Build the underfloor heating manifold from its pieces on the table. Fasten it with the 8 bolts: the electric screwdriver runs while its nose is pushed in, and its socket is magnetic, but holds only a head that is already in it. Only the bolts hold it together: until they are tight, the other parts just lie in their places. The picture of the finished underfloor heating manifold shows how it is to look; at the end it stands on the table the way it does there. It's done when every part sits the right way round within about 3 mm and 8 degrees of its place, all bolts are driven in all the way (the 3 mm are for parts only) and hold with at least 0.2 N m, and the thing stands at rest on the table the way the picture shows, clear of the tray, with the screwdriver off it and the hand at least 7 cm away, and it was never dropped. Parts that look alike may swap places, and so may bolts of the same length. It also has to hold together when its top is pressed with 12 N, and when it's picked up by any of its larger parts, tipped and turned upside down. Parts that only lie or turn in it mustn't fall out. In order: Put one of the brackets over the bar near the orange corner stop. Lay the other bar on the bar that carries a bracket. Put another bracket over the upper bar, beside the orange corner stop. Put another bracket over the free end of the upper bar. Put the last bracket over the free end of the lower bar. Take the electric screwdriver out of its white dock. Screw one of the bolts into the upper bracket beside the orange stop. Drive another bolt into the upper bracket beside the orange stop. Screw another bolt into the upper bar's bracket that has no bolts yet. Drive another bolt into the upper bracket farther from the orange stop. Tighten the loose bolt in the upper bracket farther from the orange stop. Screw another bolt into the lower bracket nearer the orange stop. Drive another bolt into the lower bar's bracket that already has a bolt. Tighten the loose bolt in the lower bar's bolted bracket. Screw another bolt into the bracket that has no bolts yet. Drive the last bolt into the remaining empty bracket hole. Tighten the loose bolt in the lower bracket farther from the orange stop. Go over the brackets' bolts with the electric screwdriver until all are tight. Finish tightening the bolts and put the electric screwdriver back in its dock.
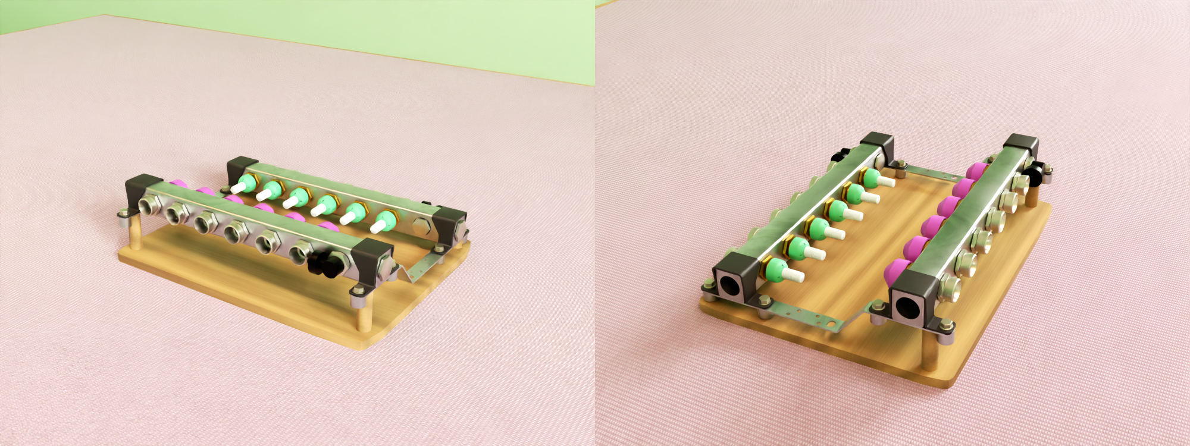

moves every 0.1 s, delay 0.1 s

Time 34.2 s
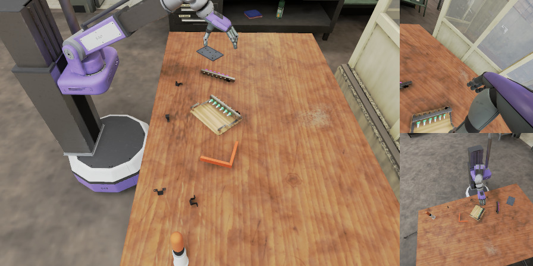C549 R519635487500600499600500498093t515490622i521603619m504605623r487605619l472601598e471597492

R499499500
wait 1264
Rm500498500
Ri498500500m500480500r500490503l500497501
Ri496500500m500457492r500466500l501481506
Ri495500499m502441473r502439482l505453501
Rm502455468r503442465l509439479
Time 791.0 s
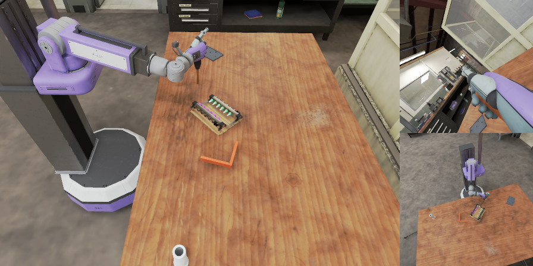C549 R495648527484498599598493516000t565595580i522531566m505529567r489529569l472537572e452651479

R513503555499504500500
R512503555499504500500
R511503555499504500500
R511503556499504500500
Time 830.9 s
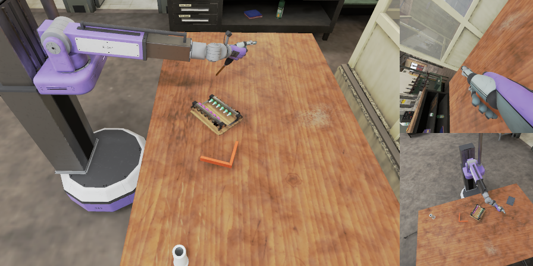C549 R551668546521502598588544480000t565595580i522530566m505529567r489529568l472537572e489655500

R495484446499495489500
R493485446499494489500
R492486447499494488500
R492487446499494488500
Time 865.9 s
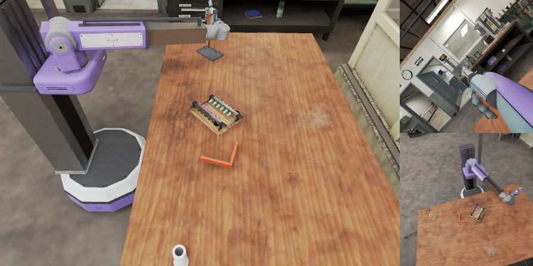C549 R496660619413500549549495587000t565595580i522530565m505529567r489529568l472537572e503662562

R486511536499492499500
R490513524500495499500
R495513511500498499500
R499510502
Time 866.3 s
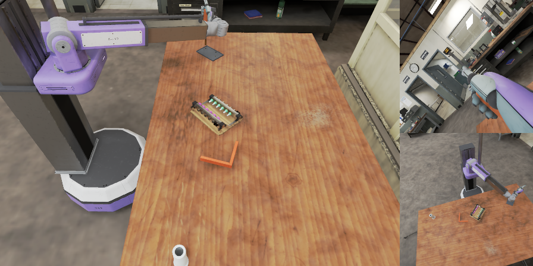C549 R492666631409500541541495591000t565595580i522530565m505529567r489529568l472537572e503667574

hold
hold
R499498499
hold
hold
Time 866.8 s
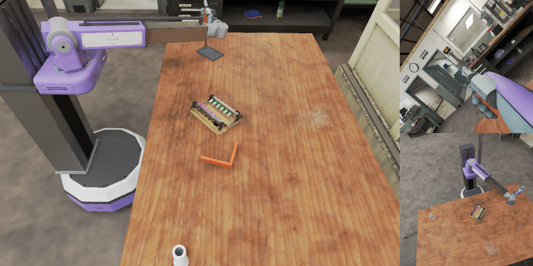C549 R492667631409501541541495591000t565595580i522530565m505529567r489529568l472537572e504668574

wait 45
R499500499
R500504498
R500505498
R500504499
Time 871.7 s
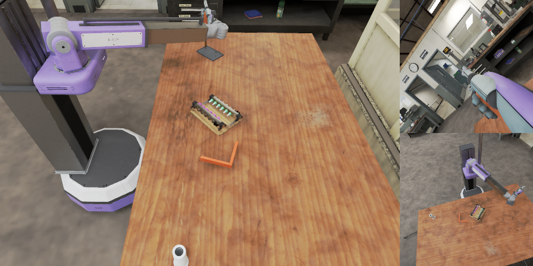C549 R492669630409501541541495591000t565595580i522530565m505529567r489529568l472537572e504669574

hold
R499500499
hold
hold
hold
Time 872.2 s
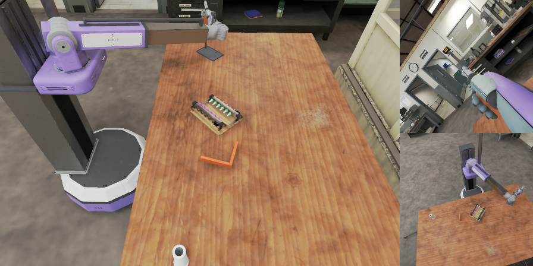C549 R492670630409501541541495591000t565595580i522530565m505529567r489529568l472537572e504670574

hold
hold
R499498500500502499500
R500498501500505499500
R501498503500510499500
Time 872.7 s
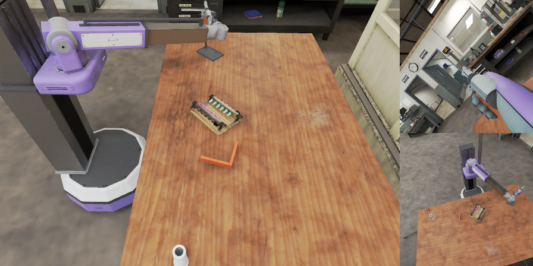C549 R493670631410501543543494590000t565595580i522530565m505529567r489529568l472537572e503670573

R502498504500514500500
R502499505500518500500
R503499505500519500500
R504499505500520499500
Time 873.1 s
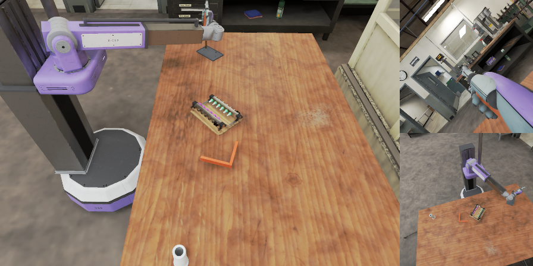C549 R495670634422501563563494578000t565595580i522530565m505529567r489529568l472537572e494670570

R505499505500520500500
R505499505500520500500
R505498504500520500500
R508498500500519500500
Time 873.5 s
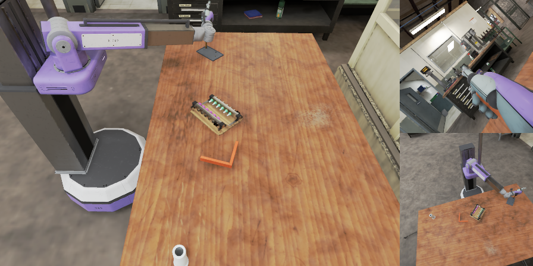C549 R498670637439501579579494561000t565595580i522530565m505529567r489529568l472537572e482669569

R512498495500519500500
R515498491500519500500
R517499488500520500500
R519499487500520500500
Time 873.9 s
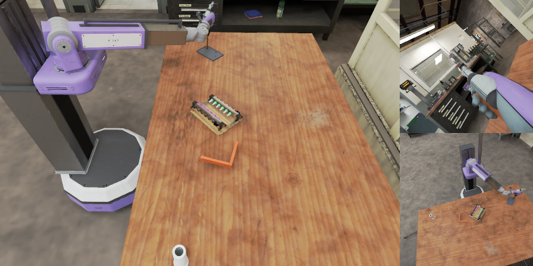C549 R504670635462501592592494538000t565595580i522530565m505529567r489529568l472537572e475669566

R519499487499519500500
R518499487499518500500
R516498488500515500500
R515498489500510500500
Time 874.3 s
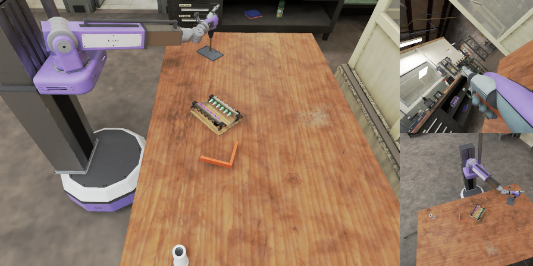C549 R513670630486501599599494514000t565595580i522530565m505529567r489529568l472537572e470669565

R515499489500505500500
R516499490
R516499490500501500500
R517499490
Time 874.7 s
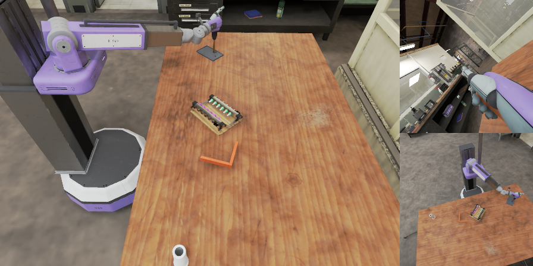C549 R521670626493501600600494507000t565595580i522530565m505529567r489529568l472537572e474669563

R516499490
R516498491
R515498491
R512499494
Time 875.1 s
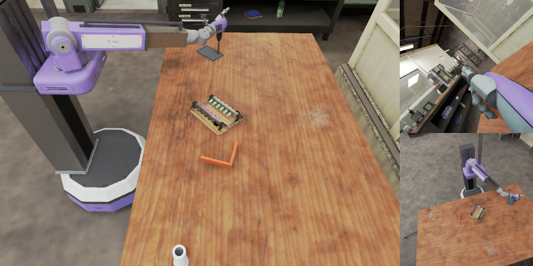C549 R527670623493501600600494507000t565595580i522530565m505529567r489529568l472537572e481669560

R508498497
R506498498
R505498498
R503498499
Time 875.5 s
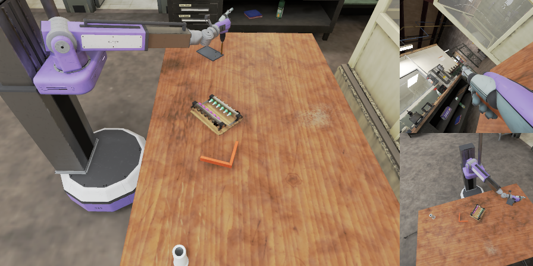C549 R531670622493501600600494507000t565595580i522530565m505529567r489529568l472537572e484669560

hold
hold
hold
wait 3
R498498499
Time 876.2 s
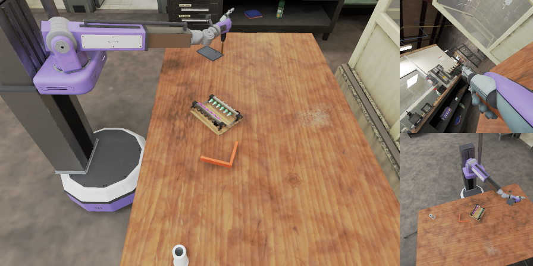C549 R531670622494501600600495506000t565595580i522531565m505529567r489529568l472537572e484669560

R498497499
R498493499
R497490500499499498500
R491492502498497495500
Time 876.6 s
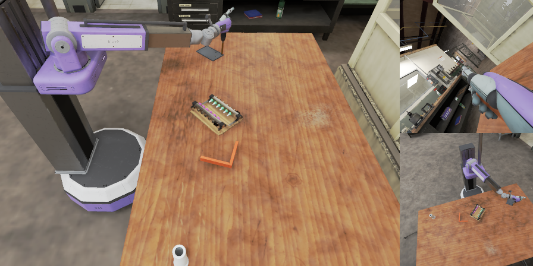C549 R531668622493501600600494507000t565595580i522531565m505529567r489529568l472537572e484668560

R484496504496495492500
R476501506495492490500
R471503507494490487500
R468505506493489486500
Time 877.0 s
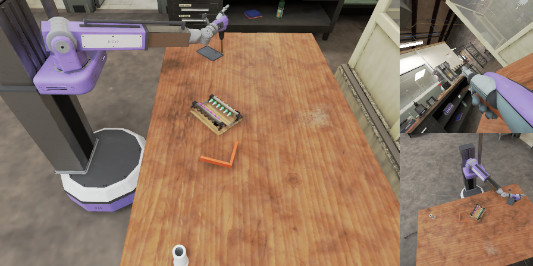C549 R522669624484508598597481517000t565595580i522531565m505529567r489529568l472537572e481668560

R468506505492488485500
R468508504492488485500
R469510504493488485500
R469512502493488485500
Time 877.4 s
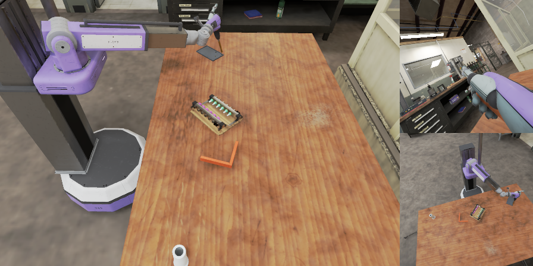C549 R509673626472522593587464534000t565595580i522531565m505529567r489529568l472537572e477670559

R470514500492488485500
R471514497492488485500
R471515496492488485500
R473516494492489485500
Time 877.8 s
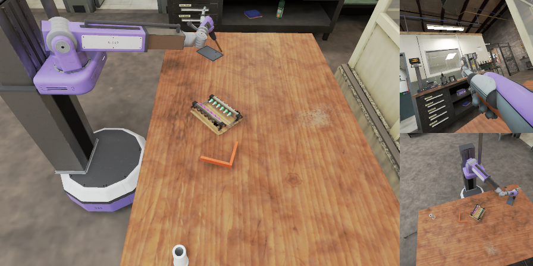C549 R497680626464538585572452551000t565595580i522530565m505529567r489529568l472537572e474672558

R475518493492488485500
R477519491492488485500
R479520490492488485500
R479521489492488485500
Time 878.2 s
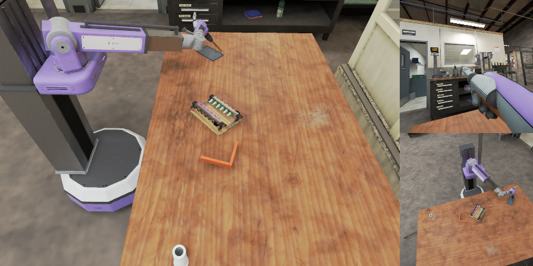C549 R487689622461553575552445566000t565595580i522530565m505529567r489529568l472537572e473673556

R479522488493488485500
R482521488493489486500
R486518489493491487500
R491513491495493491500
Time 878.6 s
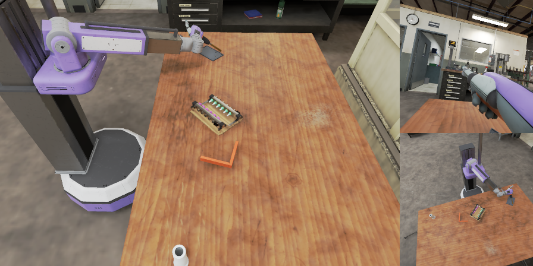C549 R480699618462567564531444577000t565595580i522530565m505529567r489529568l472537572e471676555

R495508494497496495500
R498504497498498497500
hold
hold
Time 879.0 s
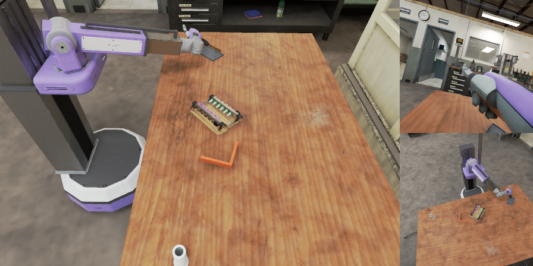C549 R479702616463570561525444579000t565595580i522530565m505529567r489529568l472537572e471677554

hold
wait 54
R500499502500502499500
R500501505500504499500
R500504509500506500500
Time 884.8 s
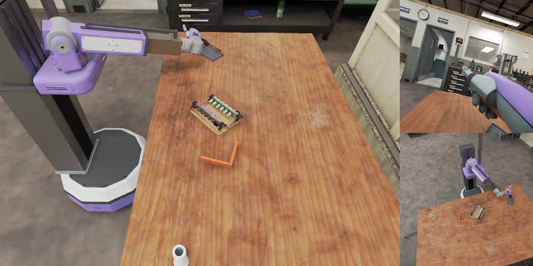C549 R479703618465570562528444578000t565595580i522530565m505529567r489529568l472537572e470677555

R501505512499507500500
R502504512499506500500
R501502508499505499500
R501500503
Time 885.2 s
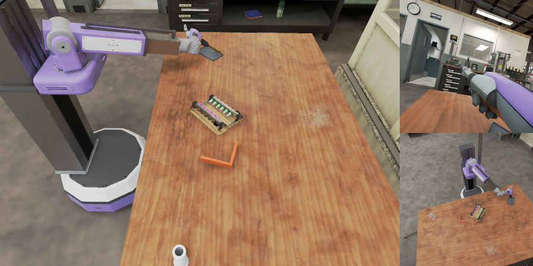C549 R480705622469570564535445576000t565595580i522530565m505529567r489529568l472537572e468679558

R499499501
R499498500500501499500
R499498499
hold
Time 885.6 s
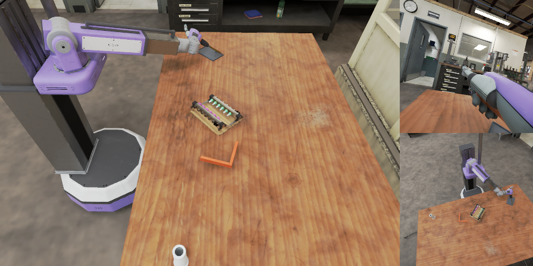C549 R480705623470570565535445576000t565595580i522530565m505529567r489529568l472537572e467679558

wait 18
R501499499
R503501499
R503502499
R502501499
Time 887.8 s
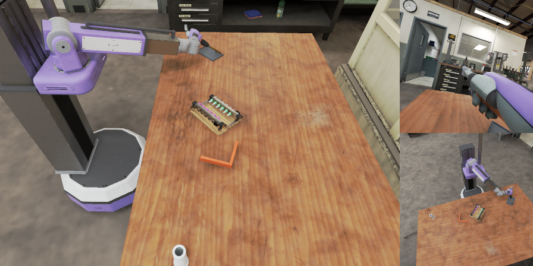C549 R481706623470570565535445576000t565595580i522530565m505529567r489529568l472537572e468680558

R501501499
hold
R499501499
hold
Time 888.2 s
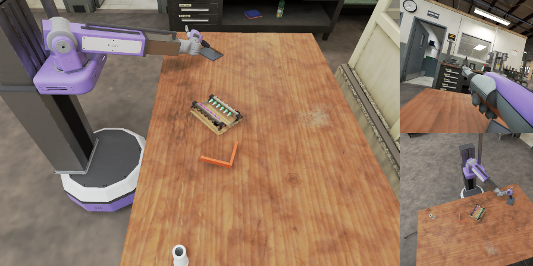C549 R482707623470570565535445576000t565595580i522530565m505529567r489529568l472537572e468681559

R499500499
R500500499
hold
R500500499
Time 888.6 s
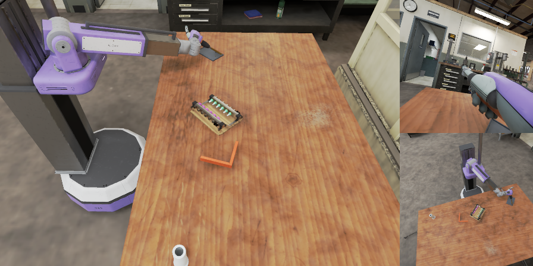C549 R482708623470570565535445576000t565595580i522530565m505529567r489529568l472537572e468681559

R500499499
hold
R501497499
R502496499
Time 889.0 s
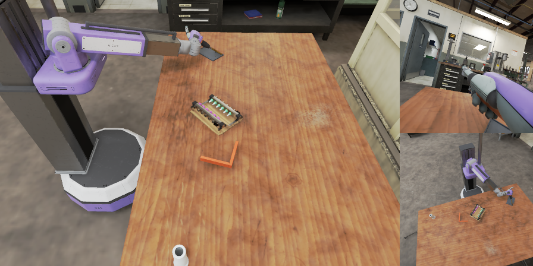C549 R482708623471570565535445576000t565595580i522530565m505529567r489529568l472537572e468681559

R502496499
R501497499
R499496499
R497495499
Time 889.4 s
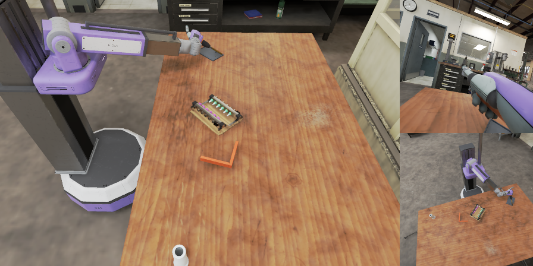C549 R482707623470570565535445576000t565595580i522531565m505529567r489529568l472537572e469680559

R496493499
R496492500
R497493500
hold
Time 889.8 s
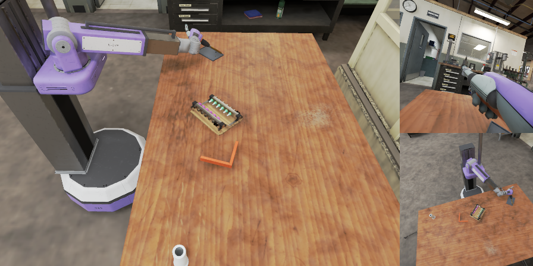C549 R481705623470570565536445576000t565595580i522531565m505529567r489529568l472537572e468679559

hold
hold
hold
hold
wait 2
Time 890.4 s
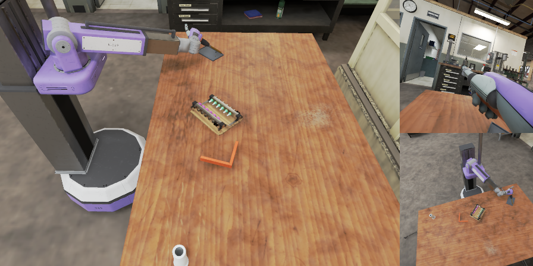C549 R481705623470570565535445576000t565595580i522531565m505529567r489529568l472537572e468679559

hold
hold
hold
hold
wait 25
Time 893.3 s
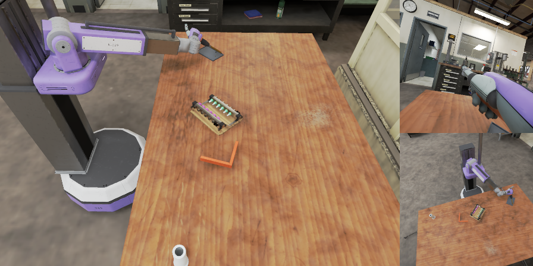C549 R481705623470570565535445576000t565595580i522531565m505529567r489529568l472537572e468679559

hold
hold
hold
hold
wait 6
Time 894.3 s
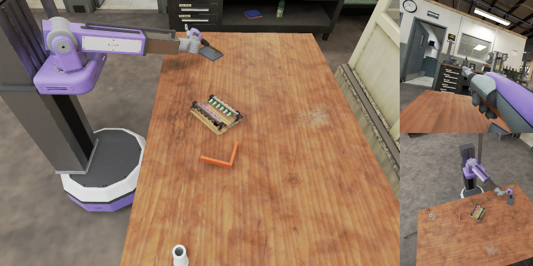C549 R481705623470570565535445576000t565595580i522531565m505529567r489529568l472537572e468679559

hold
hold
hold
hold
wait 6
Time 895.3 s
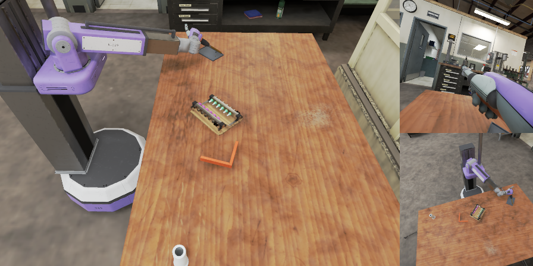C549 R481705623470570565535445576000t565595580i522531565m505529567r489529568l472537572e468679559

hold
hold
hold
hold
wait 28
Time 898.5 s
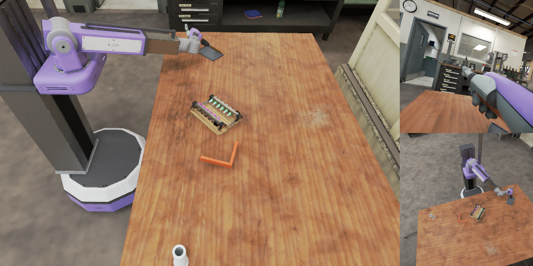C549 R481705623470570565535445576000t565595580i522531565m505529567r489529568l472537572e468679559

hold
hold
hold
hold
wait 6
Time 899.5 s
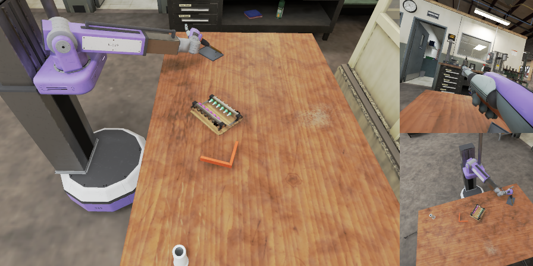C549 R481705623470570565535445576000t565595580i522531565m505529567r489529568l472537572e468679559

hold
hold
hold
hold
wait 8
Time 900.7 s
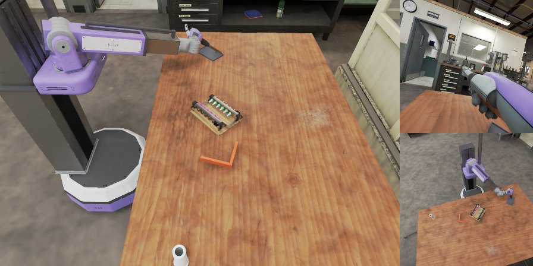C549 R481705623470570565535445576000t565595580i522531565m505529567r489529568l472537572e468679559

R500497497
R502495493500501500500
R505492486501502502500
R510487476503503504500
R514481466504505506500
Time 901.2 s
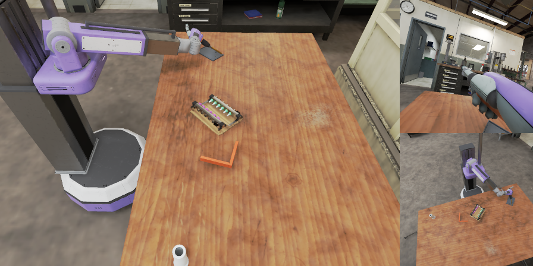C549 R483702618469567567539445573000t565595580i522531565m505529567r489529568l472537572e469678554

R518477459505506508500
R520475455505507510500
R523475453505507510500
R523475453505507510500
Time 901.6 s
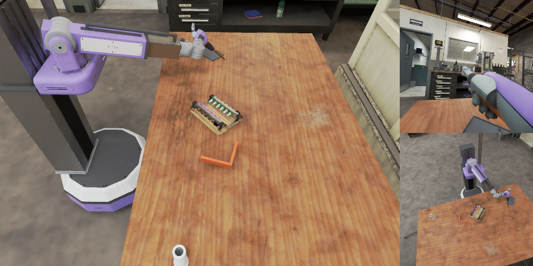C549 R492692601467557575554446565000t565595580i522531565m505529567r489529568l472537572e473674538

R524476453505507509500
R523477452506507509500
R523478451505507509500
R523478450505507510500
